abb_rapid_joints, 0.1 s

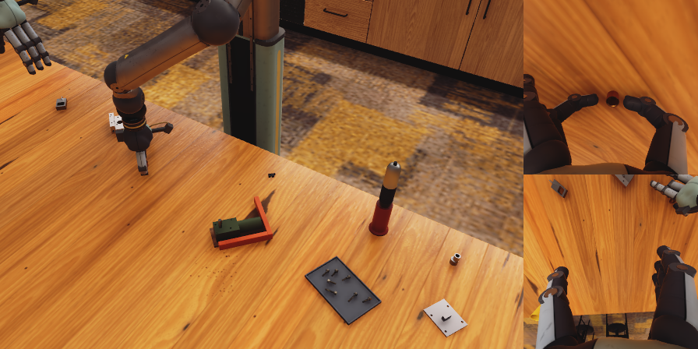R joints 108 36 -118 96 -72 13 58, 559 -230 1079, 0 0 -100, 0 100 0, 126, tips 0 -75 145, 23 74 147, 0 74 147, -23 74 147. L joints 64 8 -111 69 -57 -13 16, 456 20 763, -4 -3 -100, 71 70 -5, 33, tips 0 26 129, 23 -102 129, 0 -24 131, -23 -101 130. Torso joints 875. Base. Camera 1128 845 1679, -61 -39 -69, -54 84 0
T_ROB_R: MoveAbsJ [108.2,36.4,-117.7,95.8,-72.0,12.7,57.9], vmax, fine, tool0;
T_ROB_R: g_MoveTo 126.1;
T_ROB_R: Set_thumb [0.0,-75.3,145.1];
T_ROB_R: Set_index [23.0,73.6,146.7];
T_ROB_R: Set_middle [0.0,73.6,146.7];
T_ROB_R: Set_ring [-23.0,73.6,146.7];
T_ROB_L: MoveAbsJ [63.5,7.7,-111.0,68.9,-57.2,-13.2,16.0], vmax, fine, tool0;
T_ROB_L: g_MoveTo 32.9;
T_ROB_L: Set_thumb [0.0,26.4,128.8];
T_ROB_L: Set_index [23.0,-102.2,129.2];
T_ROB_L: Set_middle [0.0,-24.3,130.5];
T_ROB_L: Set_ring [-23.0,-101.2,130.5];
Set_torso [874.7];
Set_base [0.0,0.0,0.0];

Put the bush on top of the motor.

T_ROB_L: MoveAbsJ [63.6,7.8,-111.0,68.8,-57.2,-13.1,15.8], vmax, fine, tool0;
T_ROB_L: g_MoveTo 27.7;
T_ROB_L: Set_thumb [0.0,21.4,128.8];
T_ROB_L: Set_index [23.0,-102.5,128.9];
T_ROB_L: Set_middle [0.0,-20.3,130.5];
T_ROB_L: Set_ring [-23.0,-102.7,129.1];
